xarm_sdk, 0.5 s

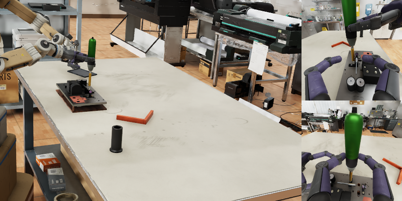R 559 -29 970, 83 50 -24, 51 -86 -1, 27, tips 0 -22 145, 0 22 146. L 534 25 909, 50 -85 -18, -86 -51 0, 47, tips 0 32 130, 0 -31 131. Base. Camera 753 -1971 1457, 5 94 -33, 100 -2 8
right.set_servo_cartesian([558.9, -29.0, 970.2, -178.8, -75.9, 29.8])
right.set_gripper_position(181)
right.move_thumb(0.0, -21.5, 145.3)
right.move_index(0.0, 21.9, 145.9)
left.set_servo_cartesian([534.2, 25.4, 908.6, 179.9, -79.9, -59.5])
left.set_gripper_position(316)
left.move_thumb(0.0, 32.3, 130.2)
left.move_index(0.0, -31.2, 130.6)
base.move(0.0, 0.0, 0.0)

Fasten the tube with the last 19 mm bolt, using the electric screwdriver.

right.set_servo_cartesian([563.1, -27.9, 965.8, -179.4, -76.7, 30.1])
right.set_gripper_position(83)
right.move_thumb(0.0, 6.7, 132.0)
right.move_index(0.0, -17.4, 125.3)
left.set_servo_cartesian([534.1, 25.5, 908.7, 179.9, -79.9, -59.5])
left.move_thumb(0.0, 32.3, 130.1)
left.move_index(0.0, -31.2, 131.1)
base.move(-0.1, 0.2, 0.0)
